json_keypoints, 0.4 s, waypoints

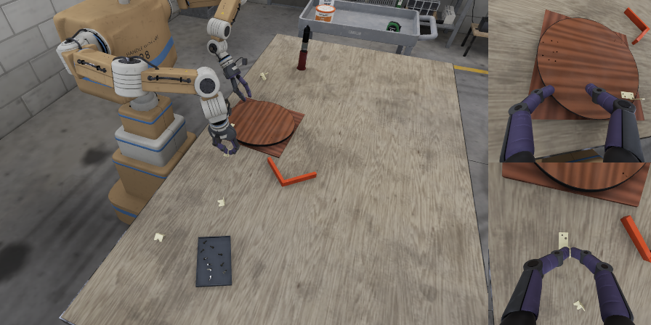R 532 -236 72, 6 25 -97, 100 4 7, 0, tips 0 -6 145, 0 6 146. L 461 117 64, 65 -22 -73, -1 -96 29, 50, tips 0 34 146, 0 -33 147. Base. Camera 869 -956 824, -25 65 -71, 93 37 1
{"right": {"points": [525.0, -266.2, 188.3, 522.0, -236.9, 71.6, 542.0, -236.0, 73.0], "thumb": [0.0, -6.4, 145.4], "index": [0.0, 6.2, 146.1]}, "left": {"points": [383.3, 144.3, 151.2, 460.7, 84.0, 73.8, 461.1, 150.9, 53.6], "thumb": [0.0, 33.9, 146.4], "index": [0.0, -32.6, 146.8]}, "base": [0.0, 0.0, 0.000]}

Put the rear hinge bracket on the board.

{"right": {"points": [528.7, -261.1, 190.2, 525.8, -228.3, 74.4, 545.7, -230.2, 75.1], "thumb": [0.0, 2.9, 140.8], "index": [0.0, -8.3, 138.8]}, "left": {"points": [384.9, 143.2, 153.2, 462.5, 83.5, 75.4, 462.0, 150.7, 55.0], "index": [0.0, -32.9, 146.9]}, "base": [-0.4, -0.1, 0.000]}
